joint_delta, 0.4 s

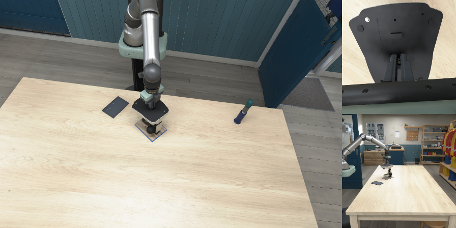R joints -27 42 -14 81 12 58 -38, 613 187 983, -1 0 -100, -75 67 0, 6. Torso joints 558. Base. Camera 1221 251 1788, -57 4 -82, -7 99 9

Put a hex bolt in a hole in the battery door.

R500498500499499503500494 B500500500
